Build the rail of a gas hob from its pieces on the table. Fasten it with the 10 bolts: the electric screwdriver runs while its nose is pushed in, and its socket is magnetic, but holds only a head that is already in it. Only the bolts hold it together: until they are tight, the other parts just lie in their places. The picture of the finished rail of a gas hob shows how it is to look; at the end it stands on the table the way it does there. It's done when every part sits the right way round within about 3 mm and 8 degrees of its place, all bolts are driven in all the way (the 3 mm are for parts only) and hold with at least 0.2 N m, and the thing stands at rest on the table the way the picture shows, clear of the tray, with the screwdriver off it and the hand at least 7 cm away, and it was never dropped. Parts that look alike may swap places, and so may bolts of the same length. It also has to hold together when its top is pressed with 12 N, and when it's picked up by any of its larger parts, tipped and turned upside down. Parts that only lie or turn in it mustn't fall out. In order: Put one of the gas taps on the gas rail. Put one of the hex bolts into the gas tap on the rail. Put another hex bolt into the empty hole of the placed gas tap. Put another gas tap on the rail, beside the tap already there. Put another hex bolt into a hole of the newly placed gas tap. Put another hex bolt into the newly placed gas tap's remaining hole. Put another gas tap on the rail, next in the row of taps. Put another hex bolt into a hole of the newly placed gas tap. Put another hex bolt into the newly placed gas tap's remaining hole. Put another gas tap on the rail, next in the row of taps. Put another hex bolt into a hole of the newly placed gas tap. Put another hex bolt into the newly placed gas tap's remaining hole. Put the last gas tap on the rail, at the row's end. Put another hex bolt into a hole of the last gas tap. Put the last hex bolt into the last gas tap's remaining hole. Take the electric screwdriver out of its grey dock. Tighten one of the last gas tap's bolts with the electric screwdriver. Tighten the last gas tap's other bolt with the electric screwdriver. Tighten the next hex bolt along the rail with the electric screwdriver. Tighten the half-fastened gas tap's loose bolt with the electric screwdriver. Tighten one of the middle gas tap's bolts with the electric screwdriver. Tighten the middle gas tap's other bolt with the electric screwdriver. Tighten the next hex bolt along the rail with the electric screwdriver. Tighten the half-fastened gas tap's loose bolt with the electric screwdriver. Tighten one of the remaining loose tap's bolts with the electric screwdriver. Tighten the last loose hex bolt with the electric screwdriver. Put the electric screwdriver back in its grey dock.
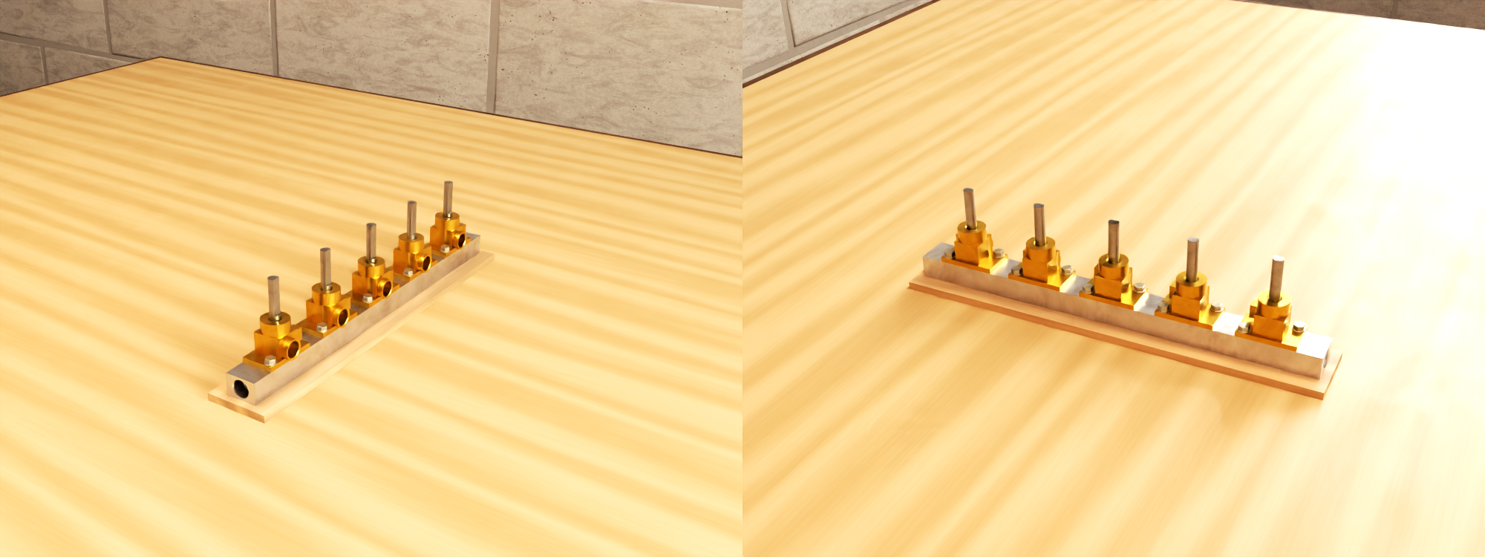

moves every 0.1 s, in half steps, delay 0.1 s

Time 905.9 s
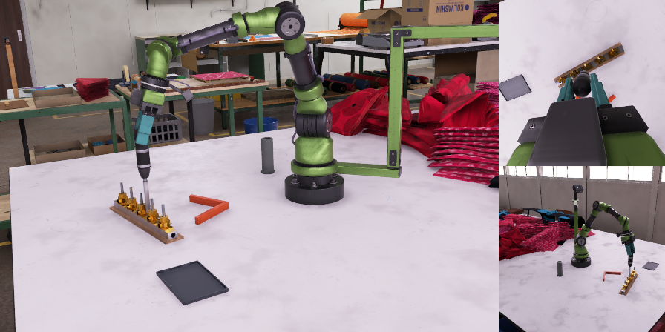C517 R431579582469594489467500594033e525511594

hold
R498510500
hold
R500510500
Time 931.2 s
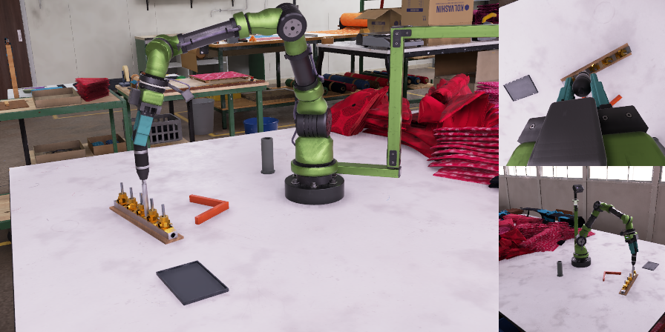C517 R431578574469594489467500594033e525511592

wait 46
R500490502
R498480500
R495470491
R494468477
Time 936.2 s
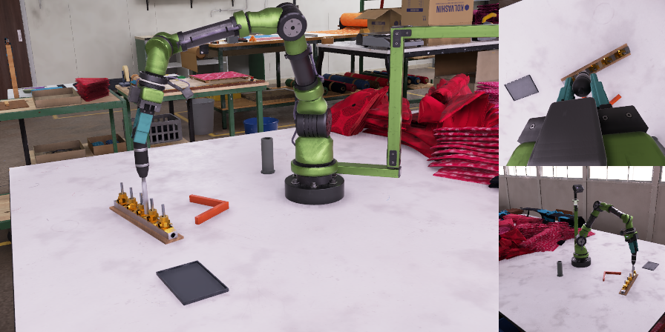C517 R431575574469594489467500594033e525511593

R507478469e506506484
R525490466
R538498478
R542500498
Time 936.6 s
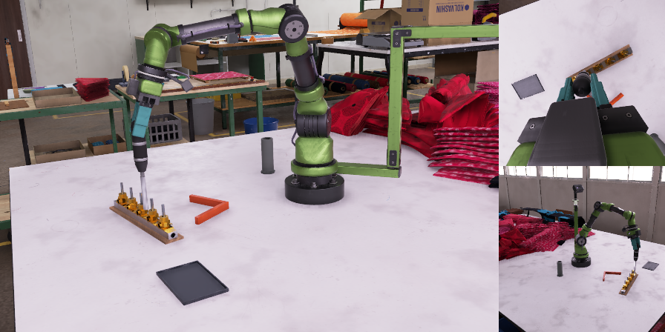C517 R434571568468594489467500594033e529511591

R533502511
R521502514
R509500511
hold
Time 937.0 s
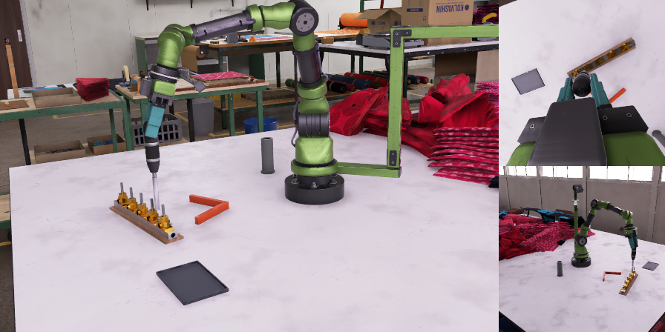C517 R440572570468594489467500594033e533508596

hold
hold
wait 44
R500502500
R500506500
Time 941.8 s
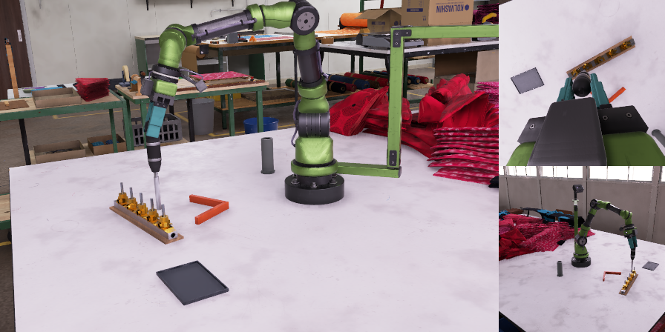C517 R440572570469594489467500594033e533508596

R500508500
R498508502
R498508500
R500506500
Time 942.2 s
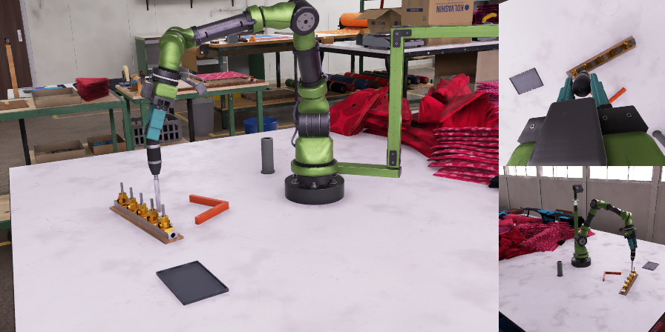C517 R440574570469594489467500594033e532509595

R500506500
R500506500
R500504500
R500504502
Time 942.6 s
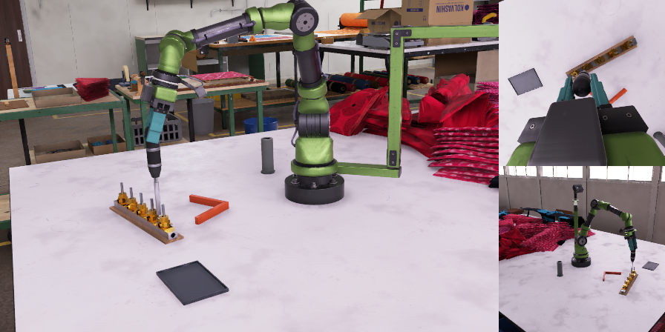C517 R440576570469594489467500594033e532509595

hold
R500502500
R500502500
R500504500
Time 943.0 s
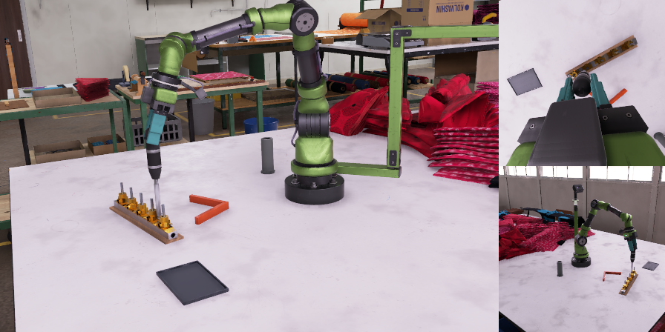C517 R440577570469594489467500594033e532509595

R500504500
R500504500
R502508500
R502510500
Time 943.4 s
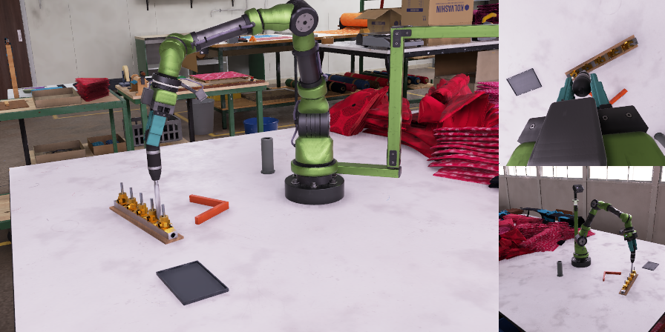C517 R440577570469594489467500594033e532509595

R500512500
R500514500
R500510500
R502510500
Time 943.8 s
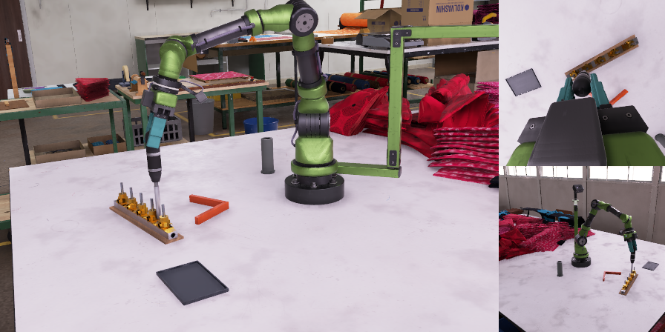C517 R440579570468594489467500594033e532509594

R500510500
R500510500
hold
R500510500
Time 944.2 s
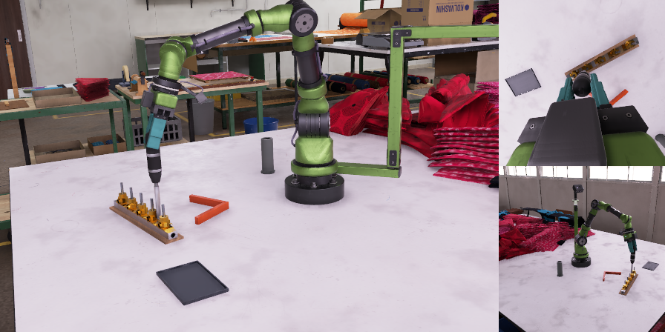C517 R440579570469594489467500594033e532509594

hold
R500510500
R500510498
hold
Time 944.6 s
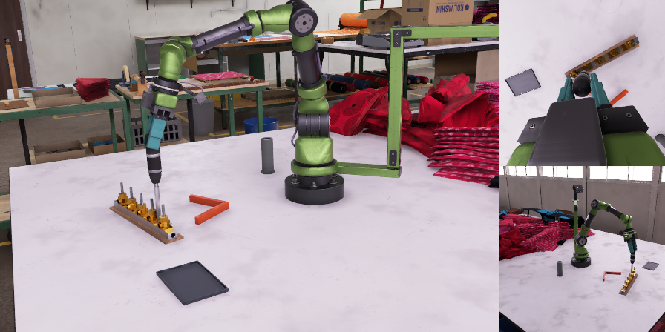C517 R440579570469594489467500594033e531509594

R500510500
hold
R500512500
hold
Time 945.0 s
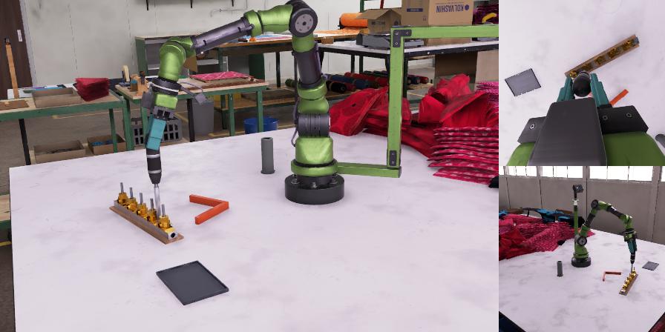C517 R440580570469594489467500594033e531509594

hold
hold
R500512500
hold
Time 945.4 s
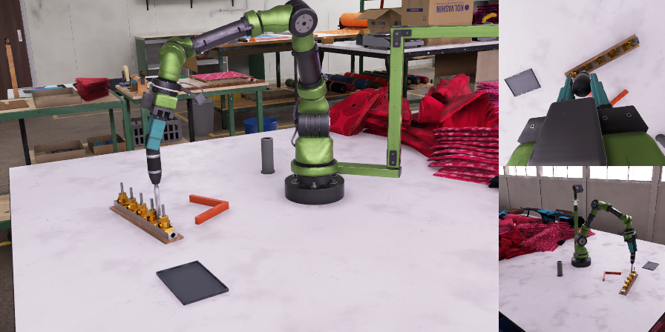C517 R440580570469594489467500594033e531509594

R500512500
hold
R502512500
hold
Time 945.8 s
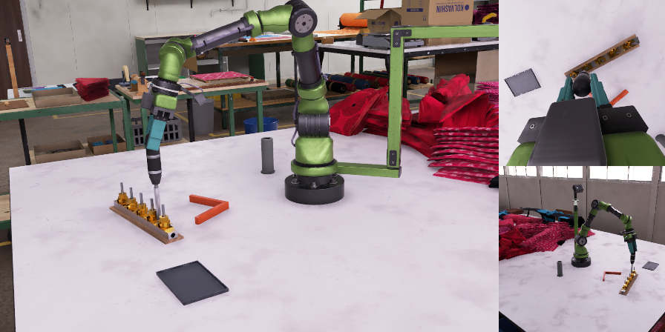C517 R440580570469594489467500594033e531509594

hold
R500512500
hold
hold
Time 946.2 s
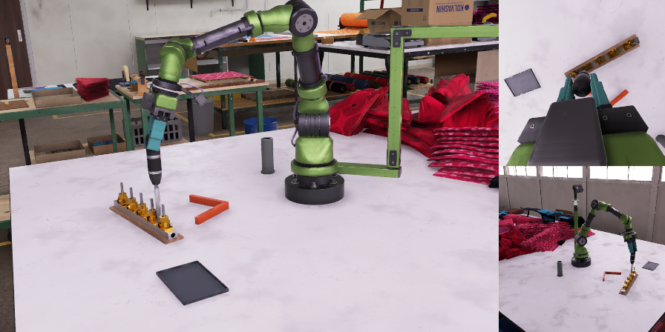C517 R440580570469594489467500594033e531509594

hold
hold
hold
hold
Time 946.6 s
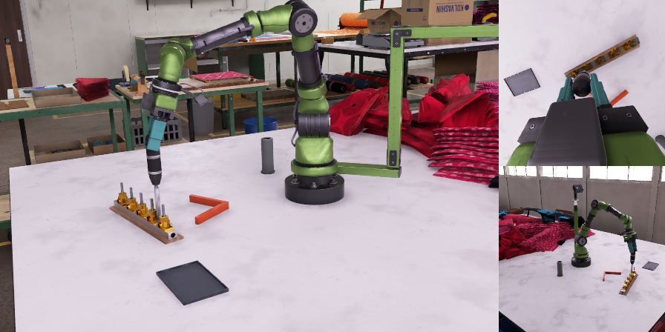C517 R440580570469594489467500594033e531509594

hold
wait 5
R502508500
R502500500
R500494500
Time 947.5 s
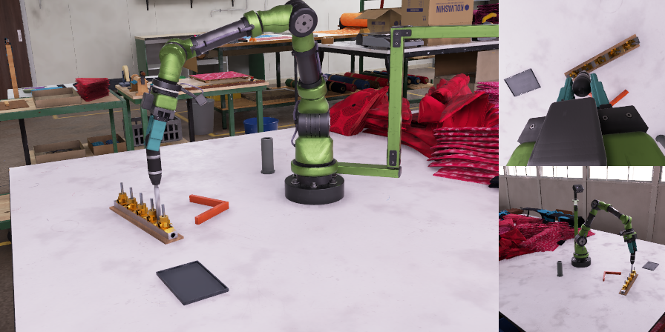C517 R440580570468594489467500594033e532509594

R500492500
R500492500
R500490500
R500488500
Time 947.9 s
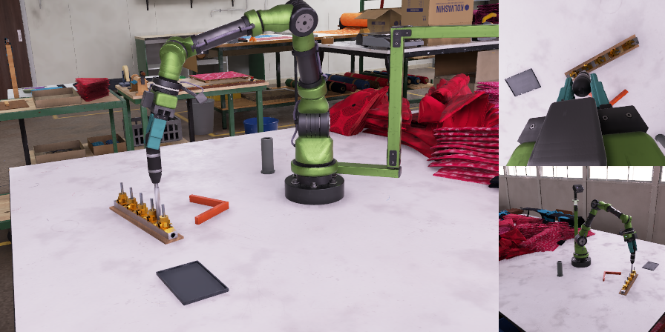C517 R440579570468594489467500594033e532509594

R500490500
hold
hold
hold
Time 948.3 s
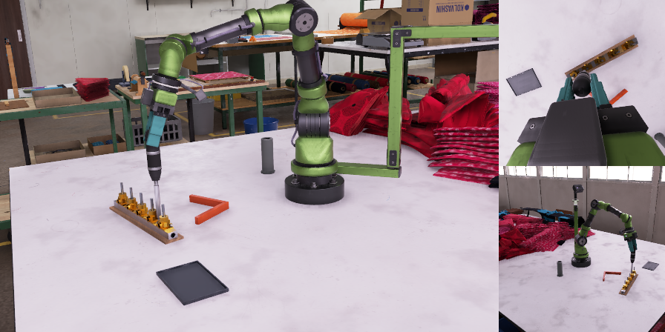C517 R440578570469594489467500594033e532509595

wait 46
R500494500
R502484500
R503476494
R502472478
R501476466
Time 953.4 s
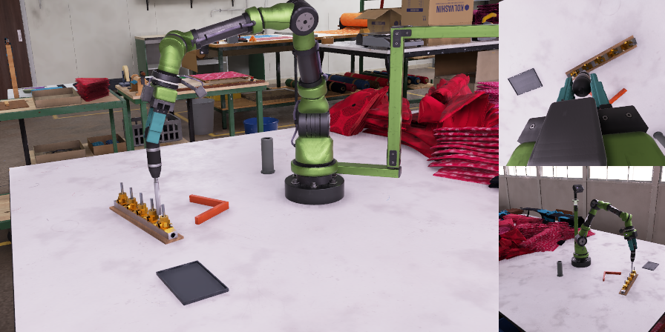C517 R440574569469594489467500594033e532509595

R499486466
R499496474
hold
hold
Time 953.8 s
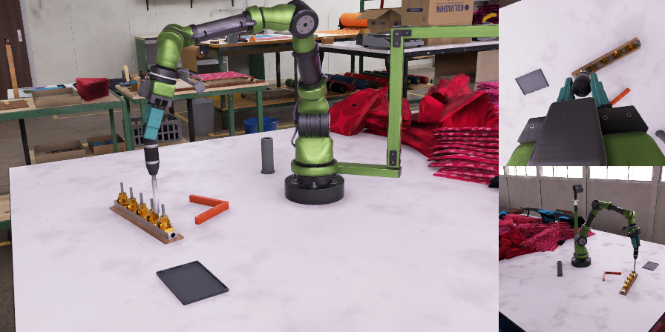C517 R440572563469594489467500594033e532510592

R500498500
hold
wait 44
R502502500
R502508500
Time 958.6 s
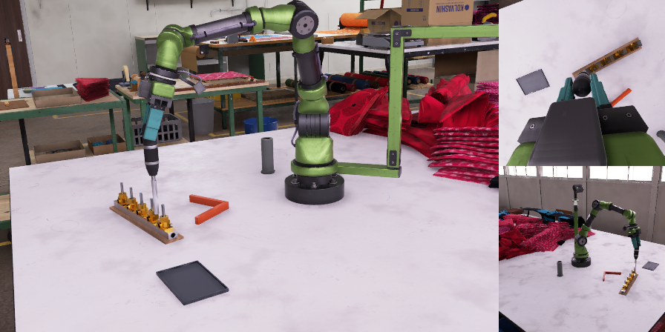C517 R440572563469594489467500594033e532510592

R500510500
R500510500
R500508502
R500506500
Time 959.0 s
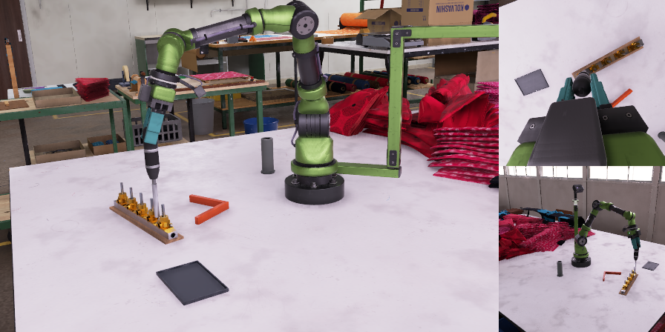C517 R440575563469594489467500594033e532510592

R502506500
R502506500
R502504500
R500502498
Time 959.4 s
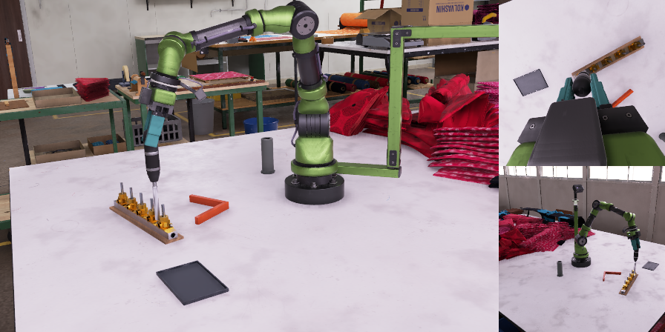C517 R440576563469594489467500594033e532510591

R500502498
R500504498
R502504500
R502502500
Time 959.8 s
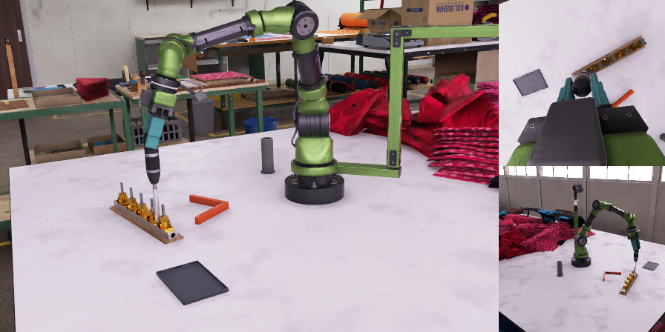C517 R440577562468594489467500594033e532511591

R500504500
R500506500
R500508500
R500508500
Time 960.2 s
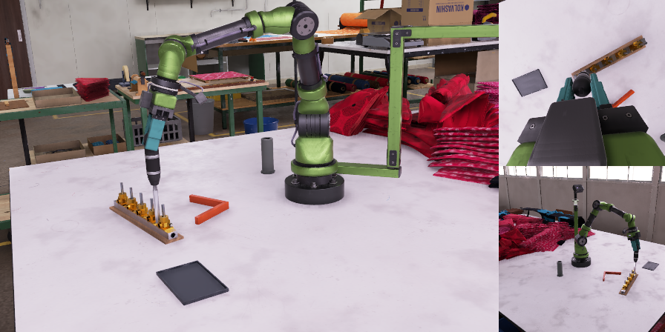C517 R440578563469594489467500594033e532511591

R500510500
R500510500
R502510500
R502510500
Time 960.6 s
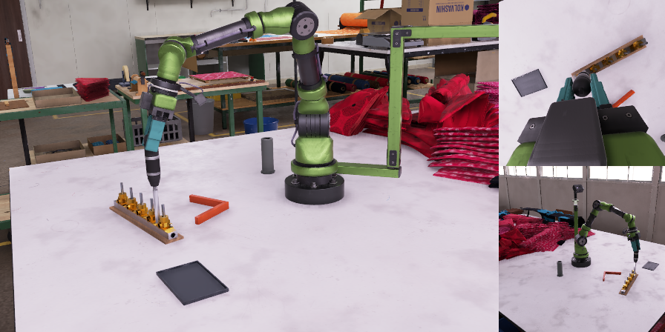C517 R440579563468594489467500594033e531511591

R500510500
hold
R500510500
hold
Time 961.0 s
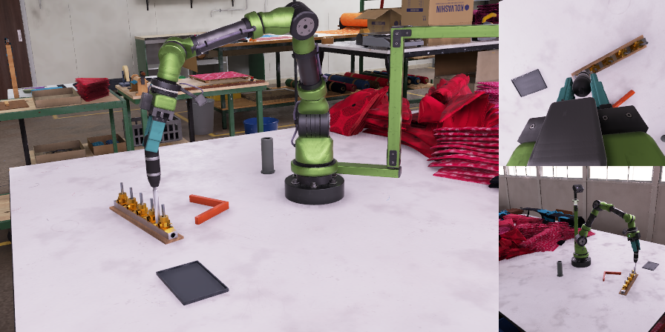C517 R440579563469594489467500594033e531511591

hold
R500510500
hold
hold
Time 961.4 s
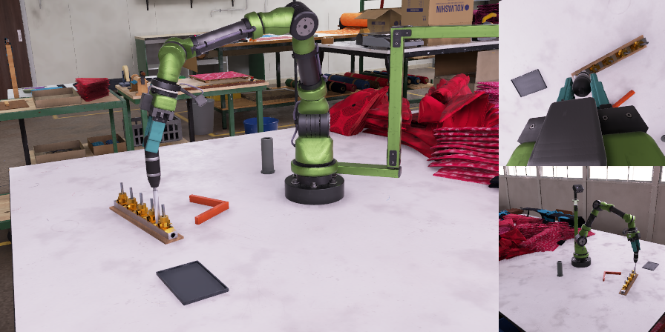C517 R440579563469594489467500594033e531511591

R502510500e501504490
hold
R502510500
hold
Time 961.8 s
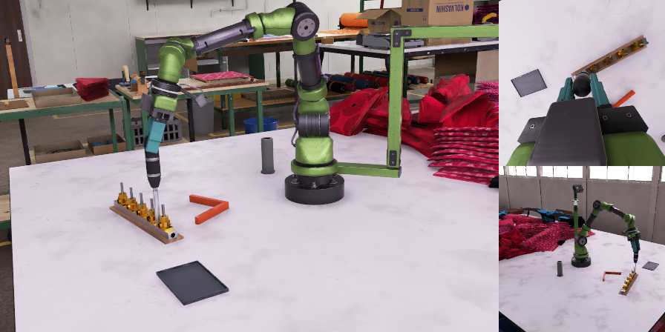C517 R440580563468594489467500594033e532511590

R500512500
hold
hold
R500512500
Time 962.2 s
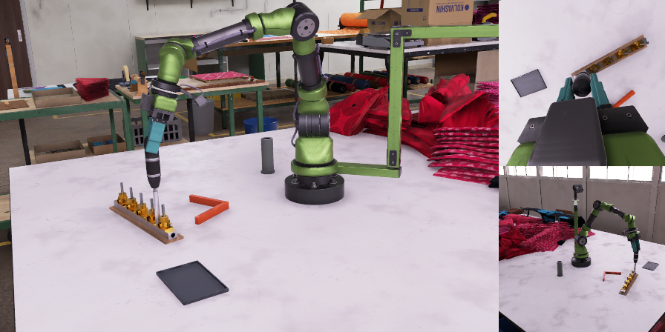C517 R440580563468594489467500594033e532511590

hold
R502514500
hold
hold
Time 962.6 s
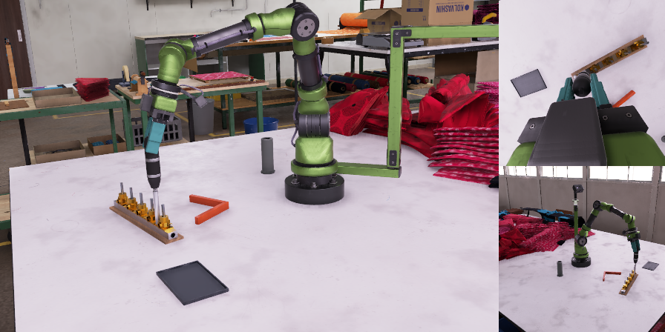C517 R440580563468594489467500594033e532511590

hold
R500512500
hold
hold
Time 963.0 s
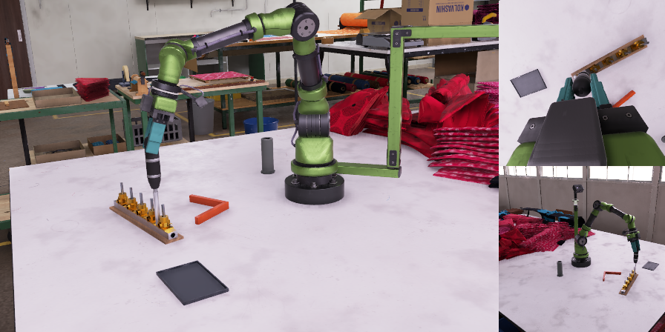C517 R440580563468594489467500594033e532511590

hold
hold
R500510500
hold
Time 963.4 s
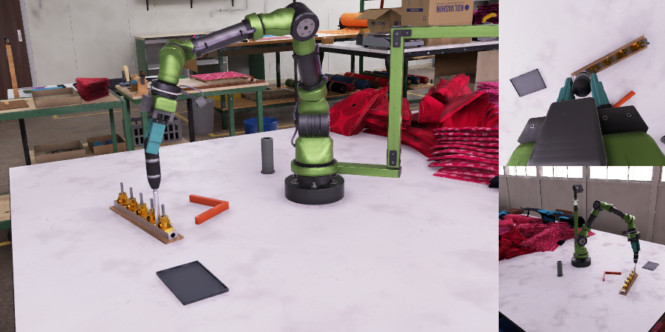C517 R440580563469594489466500594033e532511590

hold
hold
hold
hold
hold
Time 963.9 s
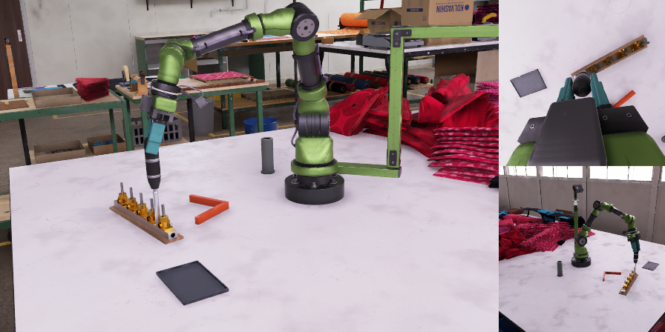C517 R440580563469594489467500594033e532511590

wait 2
R500506500
R500498500
R500492500
R500492500
R500492500
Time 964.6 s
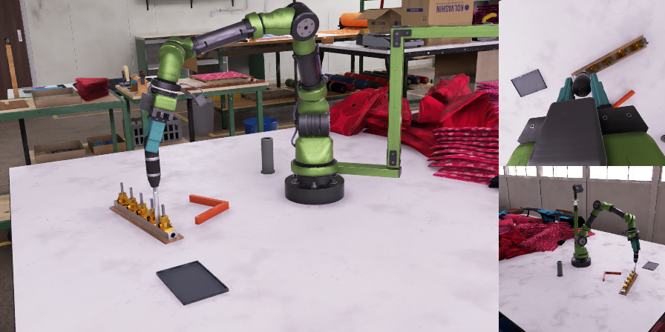C517 R440579562469594490467499594033e532511590

R500490500
R502488500
R502490500
hold
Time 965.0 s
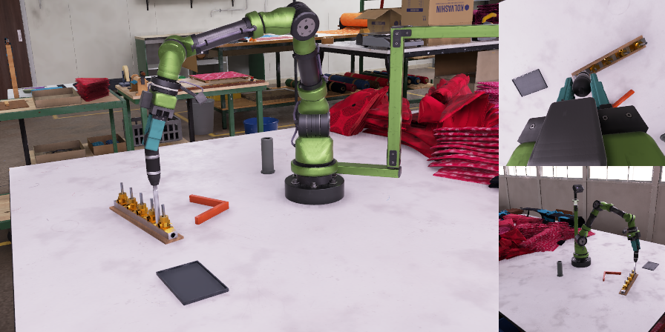C517 R440578562469594489467500594033e532511590

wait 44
R500496500
R498488502
R496478500
R493470489
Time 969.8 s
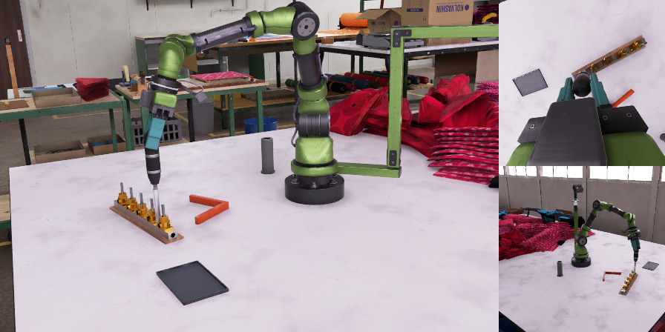C517 R440576563469594489467500594033e532511591

R494468475
R509478465
R527490466
R540498482
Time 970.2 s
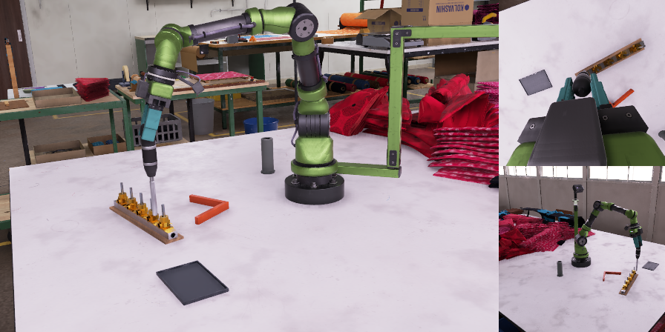C517 R441571557469594489467500594033e533511589

R544500500
R535502513
R519502516
R507502511500500498500
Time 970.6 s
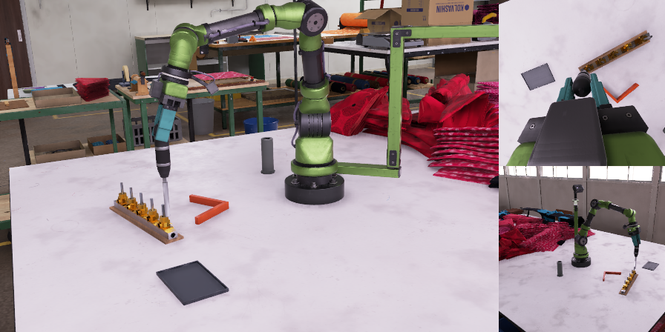C517 R449572558468594489467500594033e538508595

hold
hold
R500498500
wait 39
R498502500
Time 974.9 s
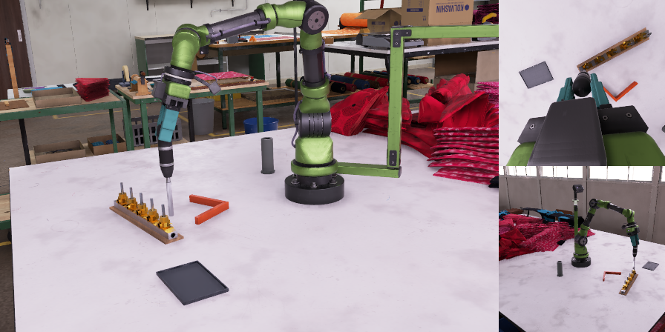C517 R449572558469594489467500594033e538508595

R496508500
R496510500
R498510500
R500508500
